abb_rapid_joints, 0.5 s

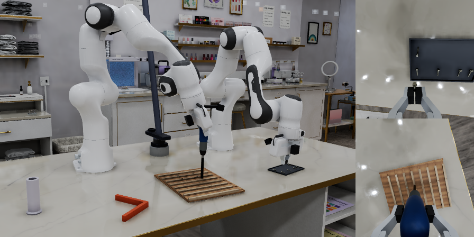R joints 28 -3 7 146 31 24 -63, 466 -72 214, 10 32 -94, 94 -33 -2, 34. L joints 21 24 -14 134 18 26 0, 558 304 59, -5 -4 -100, -13 99 -3, 2. Camera 1574 -923 509, -82 54 -17, 55 84 1
T_ROB_R: MoveAbsJ [27.7,-2.6,7.5,145.7,31.0,23.7,-62.6], vmax, fine, tool0;
T_ROB_R: g_MoveTo 34.2;
T_ROB_L: MoveAbsJ [21.5,23.7,-13.6,134.1,17.9,26.4,-0.2], vmax, fine, tool0;
T_ROB_L: g_MoveTo 1.9;

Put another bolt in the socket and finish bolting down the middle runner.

T_ROB_R: MoveAbsJ [27.8,-2.4,7.5,146.0,31.4,23.0,-63.1], vmax, fine, tool0;
T_ROB_R: g_MoveTo 0.4;
T_ROB_L: MoveAbsJ [25.4,27.8,-8.5,122.1,24.0,40.5,15.4], vmax, fine, tool0;
T_ROB_L: g_MoveTo 3.3;
